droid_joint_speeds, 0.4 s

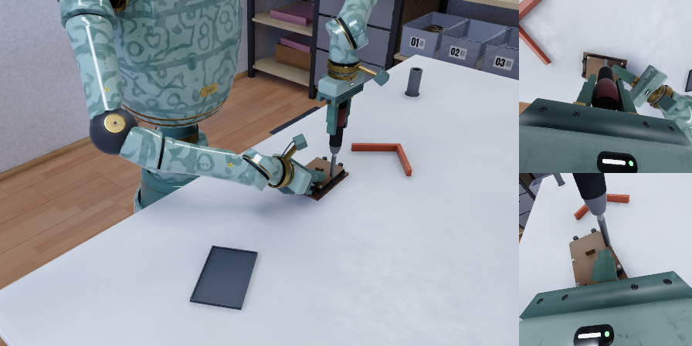R joints 48 25 -73 76 -74 33 -85, 490 27 800, 18 88 -44, 98 -20 0, 0. L joints 95 18 -101 85 -119 94 39, 504 62 927, 0 0 -100, 0 -100 0, 34. Torso joints 331. Base. Camera 1022 -780 1446, -55 62 -55, 75 67 0

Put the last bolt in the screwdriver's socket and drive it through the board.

[0.00, 0.00, 0.00, 0.00, 0.00, 0.00, 0.00, 1.00, 0.00, 0.01, 0.00, 0.01, 0.00, 0.00, 0.01, 0.78, 0.000, 0.000, 0.000, 0.000]
